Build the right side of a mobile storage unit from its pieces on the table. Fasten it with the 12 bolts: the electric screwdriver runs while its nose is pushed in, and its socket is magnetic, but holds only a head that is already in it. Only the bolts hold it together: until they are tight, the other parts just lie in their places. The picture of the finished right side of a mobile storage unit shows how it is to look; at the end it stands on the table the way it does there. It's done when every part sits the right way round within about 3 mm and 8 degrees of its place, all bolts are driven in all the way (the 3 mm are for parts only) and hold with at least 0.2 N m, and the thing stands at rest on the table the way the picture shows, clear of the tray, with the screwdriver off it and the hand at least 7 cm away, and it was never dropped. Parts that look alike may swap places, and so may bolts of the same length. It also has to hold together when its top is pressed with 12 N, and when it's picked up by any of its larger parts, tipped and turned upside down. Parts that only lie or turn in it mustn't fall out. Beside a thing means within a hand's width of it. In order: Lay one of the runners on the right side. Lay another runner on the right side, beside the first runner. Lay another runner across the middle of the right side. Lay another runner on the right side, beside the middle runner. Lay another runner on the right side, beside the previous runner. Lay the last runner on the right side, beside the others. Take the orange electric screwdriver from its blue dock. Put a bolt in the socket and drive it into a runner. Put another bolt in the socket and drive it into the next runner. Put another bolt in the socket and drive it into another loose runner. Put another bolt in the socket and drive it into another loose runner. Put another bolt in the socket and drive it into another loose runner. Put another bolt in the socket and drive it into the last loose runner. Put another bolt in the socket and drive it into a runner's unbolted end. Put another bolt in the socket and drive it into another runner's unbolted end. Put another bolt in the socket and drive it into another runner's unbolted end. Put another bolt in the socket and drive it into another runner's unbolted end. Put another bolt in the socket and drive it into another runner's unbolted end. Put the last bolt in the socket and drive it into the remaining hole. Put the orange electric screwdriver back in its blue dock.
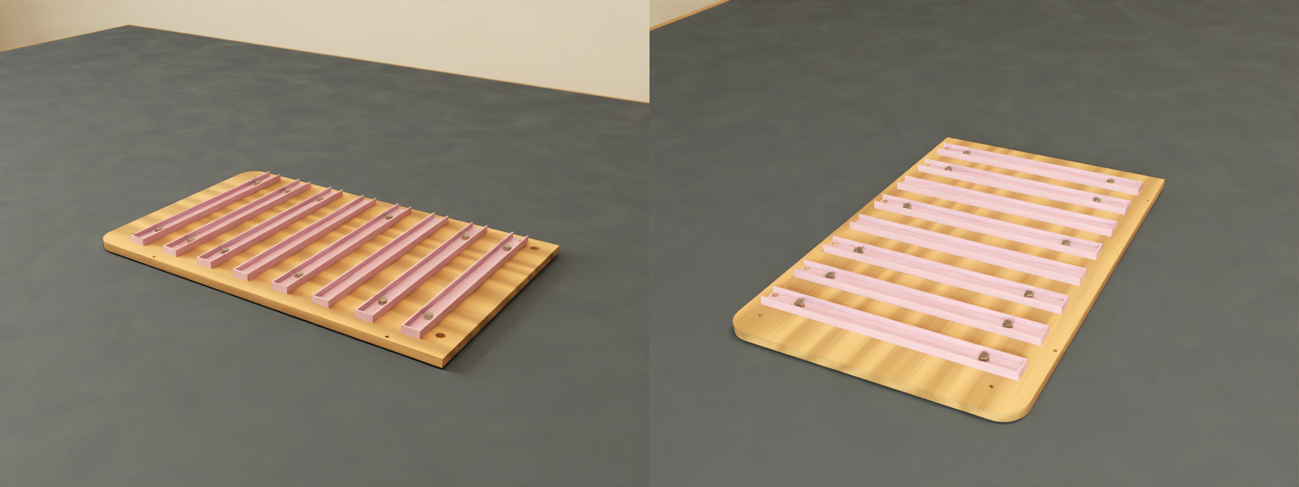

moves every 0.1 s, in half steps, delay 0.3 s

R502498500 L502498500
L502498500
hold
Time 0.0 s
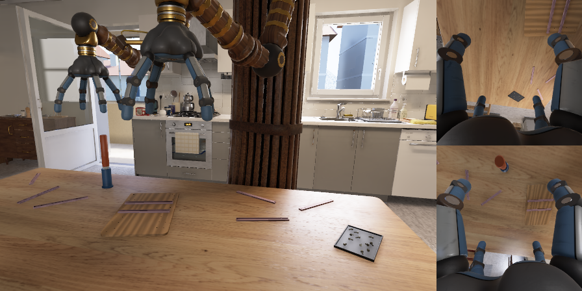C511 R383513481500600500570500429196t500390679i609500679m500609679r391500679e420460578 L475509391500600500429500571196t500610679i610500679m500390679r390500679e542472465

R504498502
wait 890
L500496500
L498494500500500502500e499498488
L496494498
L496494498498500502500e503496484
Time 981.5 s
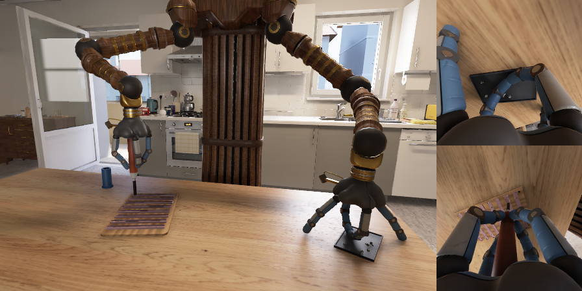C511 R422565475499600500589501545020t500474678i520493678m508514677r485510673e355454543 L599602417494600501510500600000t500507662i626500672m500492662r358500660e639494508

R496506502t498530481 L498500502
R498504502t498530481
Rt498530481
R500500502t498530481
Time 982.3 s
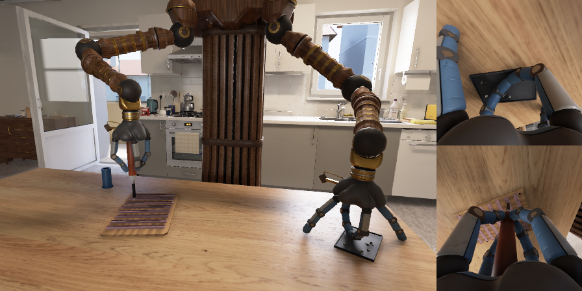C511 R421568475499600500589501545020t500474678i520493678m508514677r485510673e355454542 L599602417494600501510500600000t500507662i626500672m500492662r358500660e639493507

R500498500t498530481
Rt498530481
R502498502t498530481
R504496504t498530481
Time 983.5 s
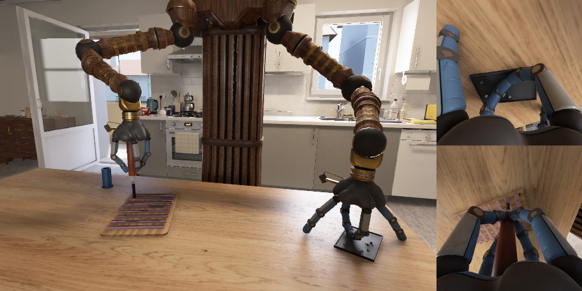C511 R420569475499600500589501545020t500475678i520493678m508514677r485510673e355454543 L599602417494600501510500600000t500507662i626500672m500492662r358500660e639493507

R504496498t498530481
R502496502t498530481
R499498506t498530481
Rt498530481
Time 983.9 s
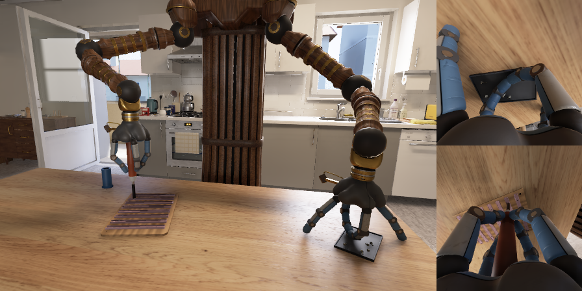C511 R421569474499600500589501545020t500474678i520493678m508514677r485510673e355455542 L599602417494600501510500600000t500507662i626500672m500492662r358500660e639493507

R500500502t498530481
Rt498530481
Rt498530481
Rt498530481
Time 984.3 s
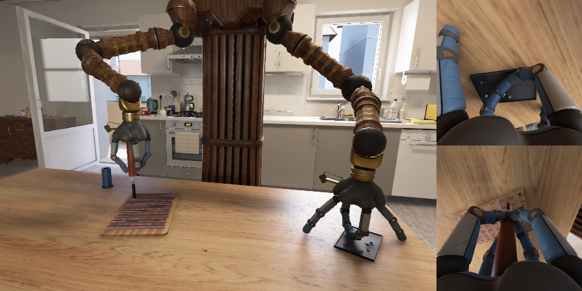C511 R420569475499600500589501545020t500474678i520493678m508514677r485510673e355455543 L599602417494600501510500600000t500507662i626500672m500492662r358500661e639493507

Rt498530481r536479469
Rt498530481
Rt498530481m492475484
Rt498530481
Rt498530481
Rt498530481
Rt498530481
Rt498530481
Rt498530481
Rt498530481
Rt498530481
Rt498530481
Rt498530481
Rt498530481
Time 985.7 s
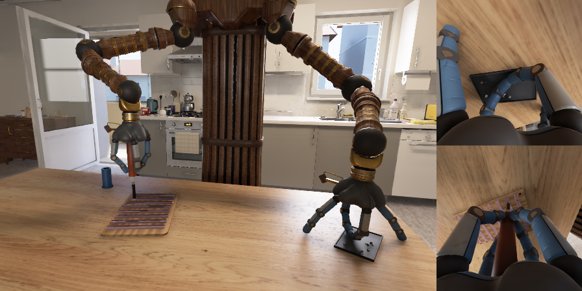C511 R420569475499600500589501545020t500474678i520493678m507514677r485510673e355455543 L599602417494600501510500600000t500507662i626500672m500492662r358500661e639493507

Rt498530481
Rt498530481
Rt498530481
Rt498530481
Rt498530481
Rt498530481
Rt498530481
Rt498530481
Rt498530481
Rt498530481
R500502502t498530481i463505475 L498498504
R500506502t498530481 L498492504
R500510502t498530481 L500486502
R500514504t498530481 L498476502500500504500r507500505
R500512504t498530481 L490458503500500504500r506500504
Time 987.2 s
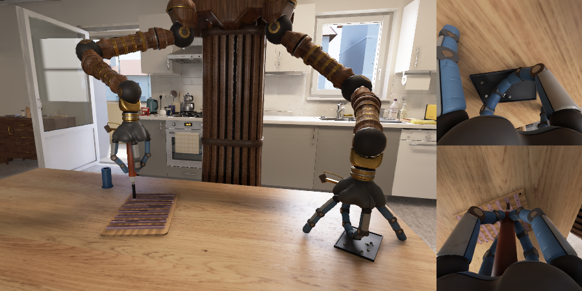C511 R420569475499600500589501545020t500474678i520493678m508514677r485510673e355455543 L599601417494600501510500600000t500507662i626500672m500492662r359500661e640493507

R498512504t498530481 L473448506501502508500r505500504
R498516504t498530481 L447452511503502514500r505500503
R498518504t498530481 L422456517504502518500r505500503e494502497
R498520502t500529482i459507469m492464471r530489478 L412458520506504523500r505500503
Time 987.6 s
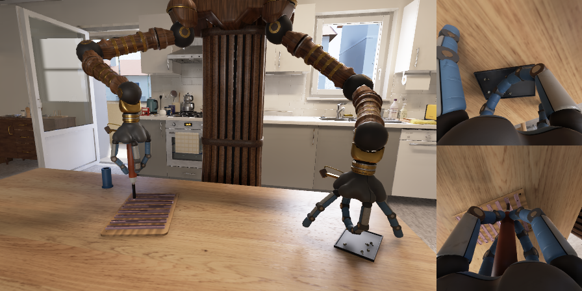C511 R421570475499600500589501545020t500475678i520493678m508514677r485511673e355456542 L596593417490599501510500599000t500507662i626500672m500492662r368500668e642491509

R498522502 L410460520506504523500
R498522504 L410462520506504523500t500499499e486514497
R498524504 L410464518506504525500
R498526504 L408470520504504524500
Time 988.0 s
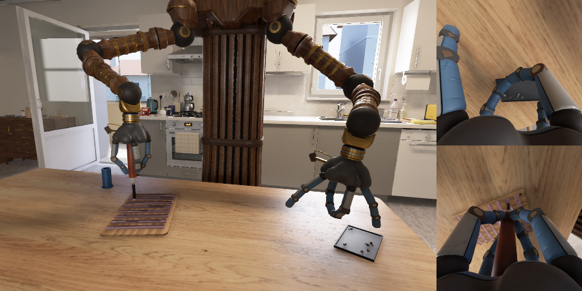C511 R420570474499600500589501545020t500475678i519493678m508514676r486511673e356456542 L578584421475597504513499599000t500507662i626500672m500492662r373500671e641493510

R497528506 L406472522504502524500e478520498
R497530506 L406478522504502522500
R498532504 L406482520504504522500
R498534504 L404482520504504524500
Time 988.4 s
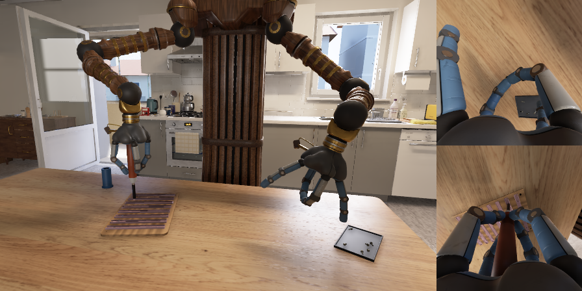C511 R420571474499600501589501545020t500475678i519493678m508514676r486512673e356456542 L559577425460591508515499599000t500507662i626500672m500492662r374500672e637497510

R498536504 L404484520504502524500e466528499
R498538504 L402486518504502522500
R495540506 L402484514502502522500
R495542506 L400482515502504524500e456526496
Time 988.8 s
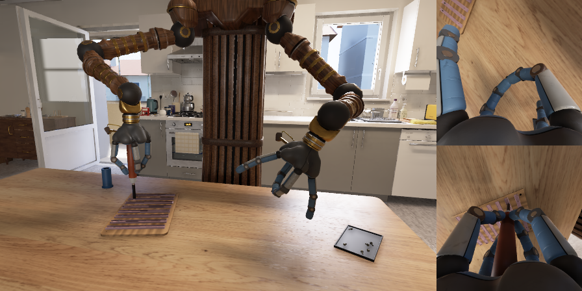C511 R420571474499600500589501545019t500475678i519493678m508514676r486512672e356456542 L535572430443581512518498598000t500507662i626500672m500492662r374500672e630503509

R495544506 L406482516502502522500
R497546506 L420486515502502518500
R497548506 L436492515503502516500
L459494508501500510500e484510501
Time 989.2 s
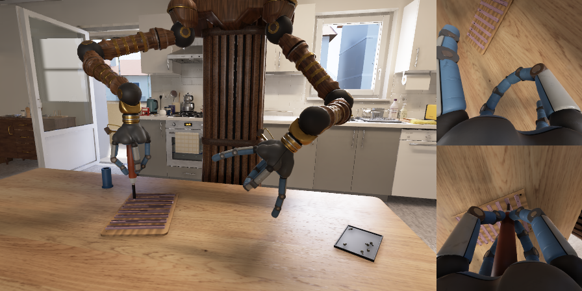C511 R420571474499600500589501545019t500475678i519493678m508514676r486512672e356456542 L514568433431571515521499598000t500507662i626500672m500492662r374500672e620508508

L473496506501500506500
R497548506
hold
R497548506 L498498500
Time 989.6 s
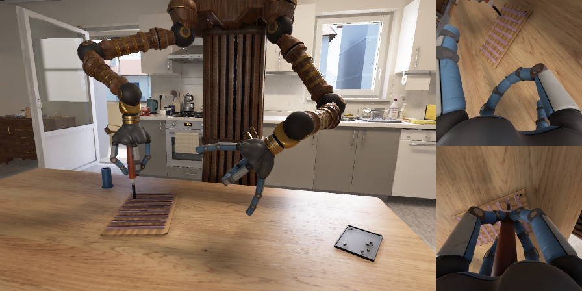C511 R420571474499600500589501545019t500475677i519493677m508514676r486512672e356457542 L504567436426565517522500598000t500507662i626500672m500492662r374500672e615511508

hold
hold
R497548506
hold
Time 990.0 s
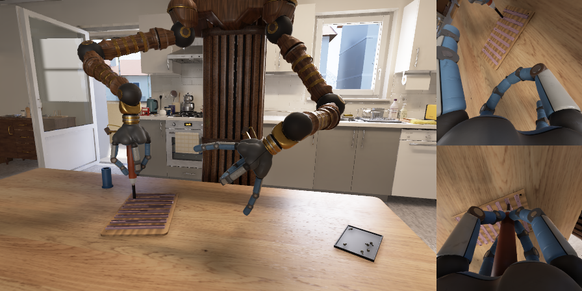C511 R420571474498600501589501545019t500475678i519493677m508514676r486512672e356457542 L503567436425564517522500598000t500507662i626500672m500492662r374500672e615511508

R495548506
hold
hold
R497548508
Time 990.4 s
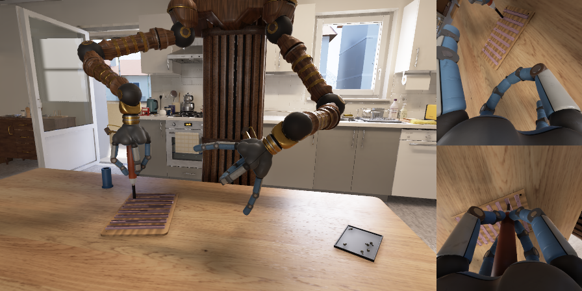C511 R420571474498600501589501545019t500475677i519493677m508514676r486512672e356457541 L503567436425564517522500598000t500507662i626500672m500492662r374500672e615511508

Ri461510471m489466474r527485481
hold
hold
hold
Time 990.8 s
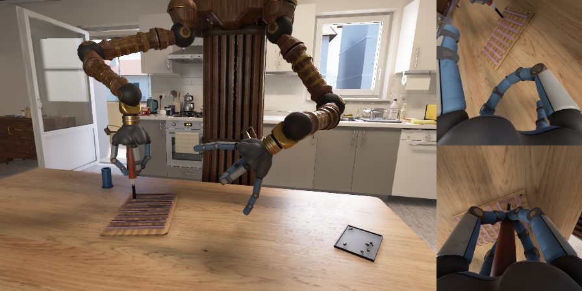C511 R420572474498600500589501545018t500475677i518490677m511513675r488514671e356457542 L503567436425564517522500598000t500507662i626500672m500492662r374500672e615511508

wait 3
R497536506
R499524506
R502514504
R502508504t500524486i465508476m492469478r524488483
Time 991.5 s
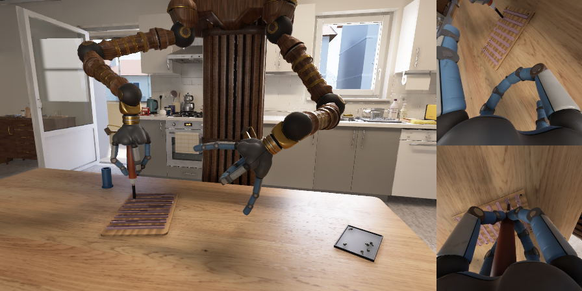C511 R420571474498600500589501545018t500475678i518491677m510513675r488514671e356457542 L503567436425564517522500598000t500507662i626500672m500492662r374500672e615511508

R501506506t500511495i484504492m496486492r511496494
Rt500499500i500501500m500500499r500500499
R502506504i501500500m500501500r499500500
Rt500499499i501500499m500502499r498499499
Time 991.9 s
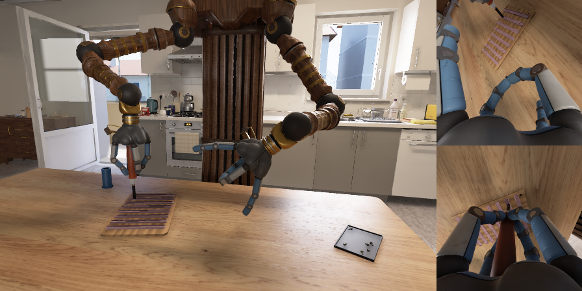C511 R420571474499600500589501545019t500475678i518490677m510513675r488514672e356457542 L503567435425564517522499598000t500507662i626500672m500492662r374500672e616511509

Rt500499499i502501499m499502500r498499500
Rt500496500i504501500m499505500r495498501
Rt500493500i511505501m495515502r487496504
Rt500494501i511508502m492514503r483488507
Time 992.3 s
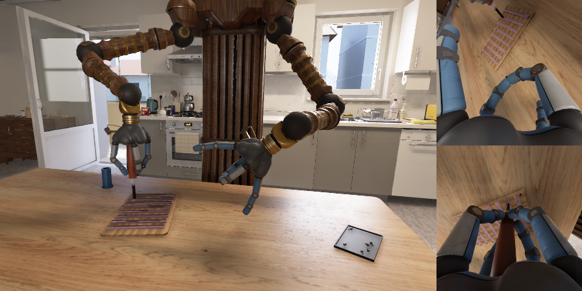C511 R420571475499600500589501545024t500472678i521490677m511516675r485515672e356457543 L503566435425564517522500598000t500507662i626500672m500492662r374500672e616511509

Rt500498501i508507502m492511503r487488506
Rt500502501i503505501m494505502r494491503
R500506504496500502500r498496501
R498506502492500503500
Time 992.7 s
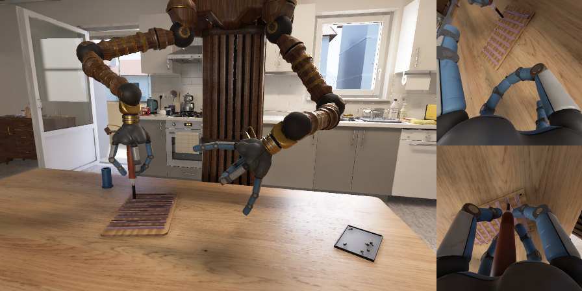C511 R420571474499600500589501545044t500466679i531497679m504529678r470505678e356457543 L503567435425564517522499598000t500507662i626500672m500492662r374500672e616511509

R496506502i500501500
R496508502t500502500i498501500m499499500r501499500
R496508502t500506500i495501500m499496500r504499500
Ri495500500
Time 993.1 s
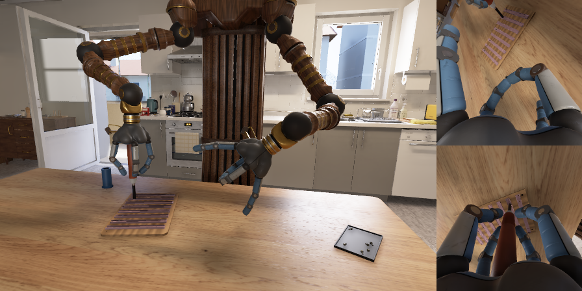C511 R420571474498600496589504545043t500468679i531499679m501531679r469501679e355457544 L503567435425564517522499598000t500507662i626500672m500492662r374500672e616511509

Rt500506500i494500500m500496500r505500500
Rt500506500i494500500m500495500r505500500
Rt500506500i494500500r505500500
Rt500503500i494500500m500495500r505500500
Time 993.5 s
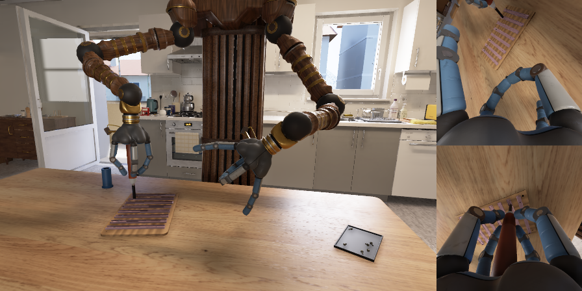C511 R419571474498600496589504545032t500475679i526500679m500527679r473500679e355457544 L503567435425564517522499598000t500507662i626500672m500492662r374500672e616511509

Rt500500499i499500499m500495500r505500500
Rt500505497i494500497m500496498r504500498
Rt500517491i478500487m500481488r520500488
Rt500528484i463500476m500467477r534500477
R502518504t500532479i457500468m500460470r540500470
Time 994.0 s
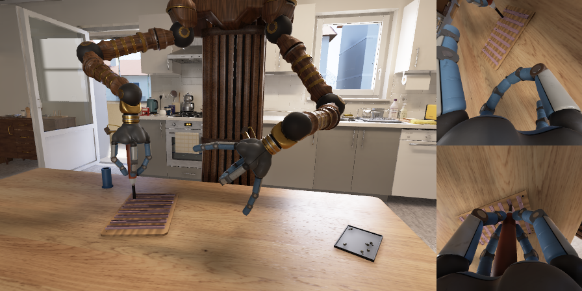C511 R419571474498600496589504545026t500477679i523500679m500523679r477500679e355457544 L503567435425564517522499598000t500507662i626500672m500492662r374500672e616511509

R502530504t500531480
R502532504500500500500e509516493
hold
Lt500498499
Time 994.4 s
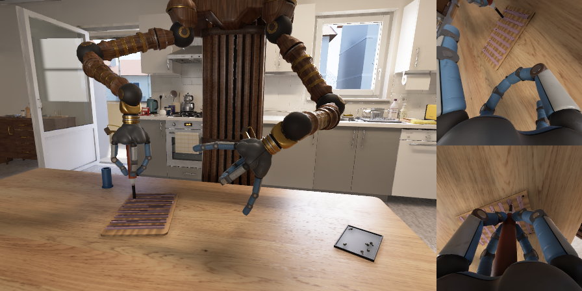C511 R419572474497600496589504545022t500480679i521500678m500521678r479501678e355457544 L503566436425564517522500598000t500507662i626500672m500492662r374500672e616511509

R500532504
hold
hold
hold
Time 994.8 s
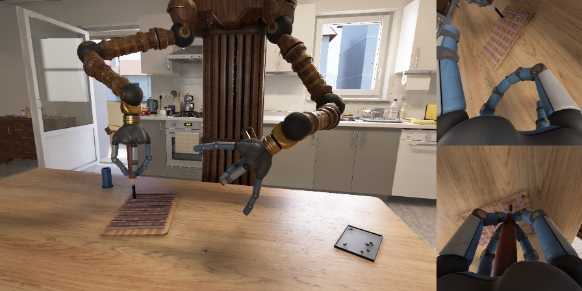C511 R419572474496600496589505545022t500480679i521500678m500522678r479501678e356456543 L503567436425564517522500598000t500507662i626500672m500492662r374500672e615511508

hold
R500532504500498498500
R500532504500492498500
R500506504500490498500
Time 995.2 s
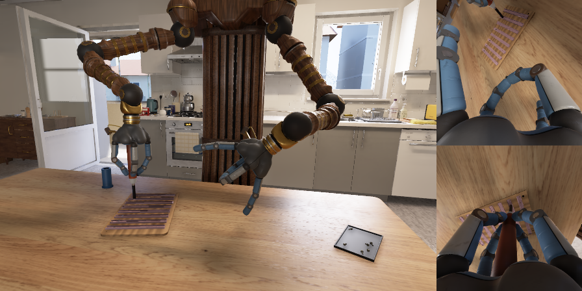C511 R419572474496600496589505545022t500480679i521500678m500522678r479501678e356456543 L503567436425564517522500598000t500507662i626500672m500492662r374500672e615511508

R500438502
R500394500
R502422504
R503472506e498482496
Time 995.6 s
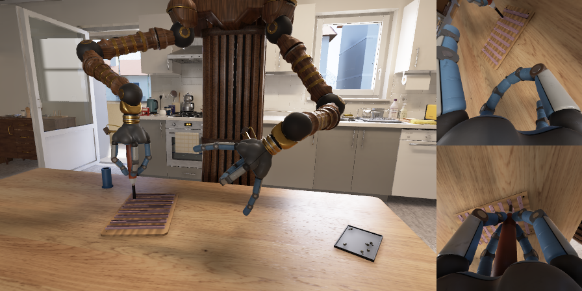C511 R419563473497600496587504549022t500480679i521501679m500522678r479501678e354453543 L503567435425564517522499598000t500507662i626500672m500492662r374500672e616512509

hold
hold
hold
hold
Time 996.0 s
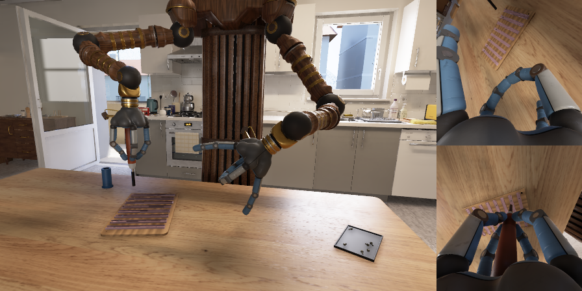C511 R419557474498600496587504549022t500480679i521501679m500522678r479501678e352446544 L503566436425564517522500598000t500507662i626500672m500492662r374500672e616511509

hold
hold
hold
hold
hold
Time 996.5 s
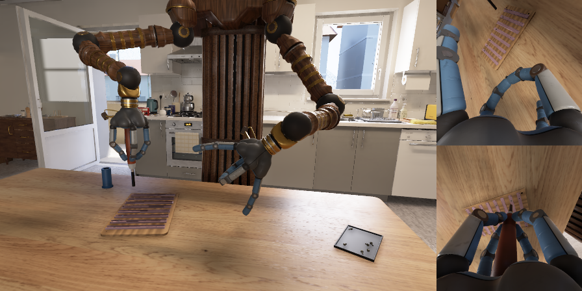C511 R419557474498600496587504549022t500480679i521501679m500522678r479501678e352446544 L503567435425564517522499598000t500507662i626500672m500492662r374500672e616511509

R502498500
hold
hold
hold
hold
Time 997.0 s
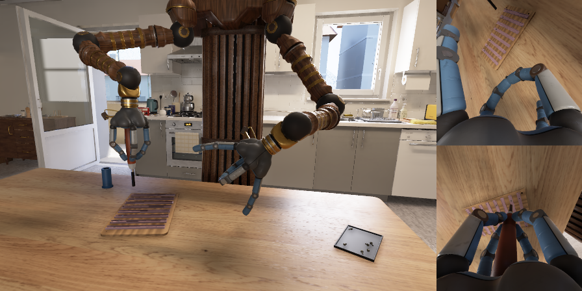C511 R419557473498600496587504549022t500480679i521501679m500522678r479501678e352446544 L503567435425564517522499598000t500507662i626500672m500492662r374500672e616511509

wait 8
R504496500498500498500
R508494497498500496500
R519490492497500490500
R534488483494500479500
R542484476492498473500
R545482468492498471500
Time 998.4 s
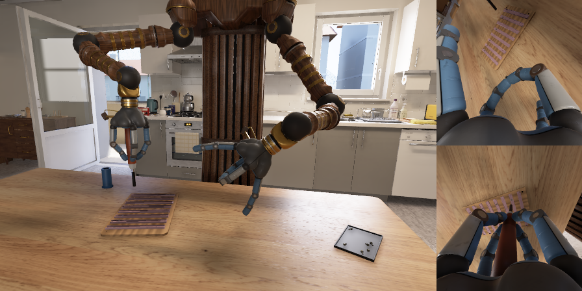C511 R421556472502600495587501549022t500480679i521501679m500522678r479501678e352447545 L503567435425564517522499598000t500507662i626500672m500492662r374500672e616511509

R549482466493500469500
R551478468491500467500e505536516
R551476470491498467500
R549476468491498467500
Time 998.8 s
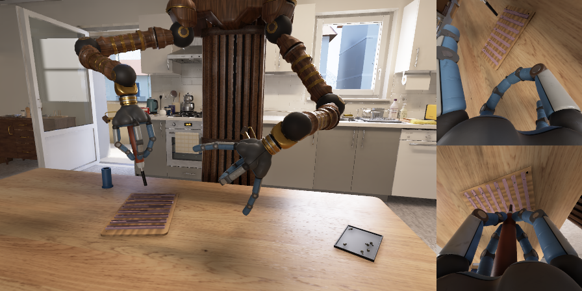C511 R432553465523597490585485550022t500480679i521501679m500522678r479501678e352454549 L503567435425564517522499598000t500507662i626500672m500492662r374500672e616511509

R549478466491500465500 L502498502498498500500
R549480466491500467500r539499471 L502498502496496502500
R549480466491500467500e522556504 L496498504494494501500
R549480466491500467500 L481498506494494501500
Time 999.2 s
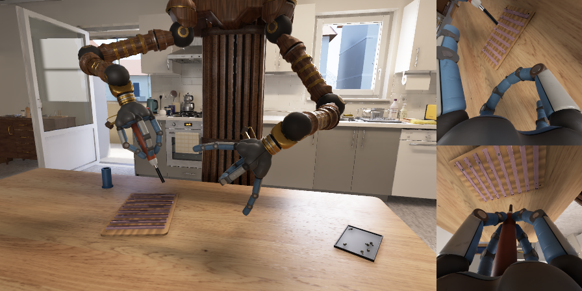C511 R444548458547587485578467553022t500480679i521501679m500522678r479501678e354464552 L503567435425564516521500598000t500507662i626500672m500492662r374500672e616511509

R545482468491500469500 L469500509496496502500
R543484470490500471500 L461500511
R536486477492500475500 L463498511500498500500
R525490486495500484500e523530494 L471496510
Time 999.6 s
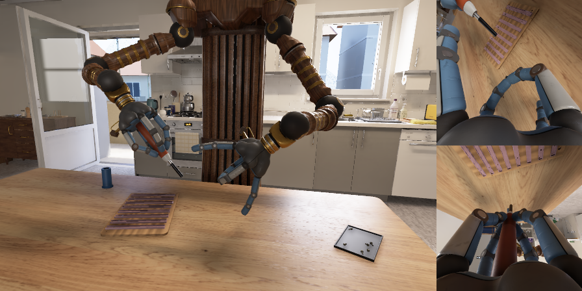C511 R454544450565574481569454555022t500480679i521501679m500522678r479501678e359476554 L500567436424564511518504598000t500507662i626500672m500492662r374500672e615514512

R515494493499500492500 L483496509
R506496499498500496500
hold
hold
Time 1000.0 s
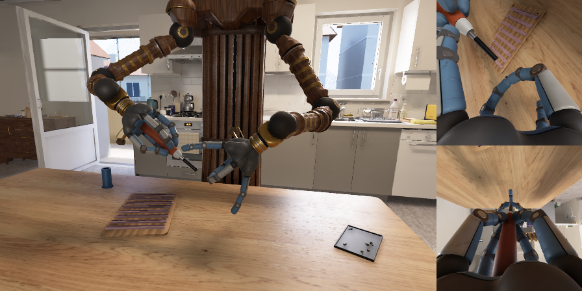C511 R461542445575562479561445558022t500480679i521500679m500522678r479501678e364484554 L492567437424564511517504599000t500507662i626500672m500492662r374500672e612515512

R502498502
hold
hold
hold
